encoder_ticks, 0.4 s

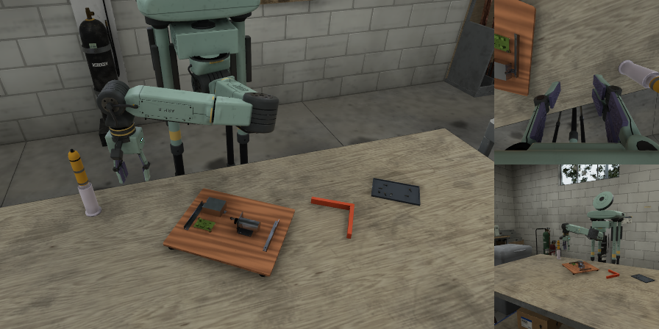R joints -15 98 76 119 73 98 -88, 500 -290 152, -5 1 -100, -32 -95 1, 56. Torso joints 621. Base. Camera 1392 -207 779, -78 22 -58, 28 96 -1
1881,3159,2910,3401,2882,3165,1048,56,621,0,0,2048

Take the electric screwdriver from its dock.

2047,3211,2914,3349,2867,3155,1210,56,620,0,0,2048
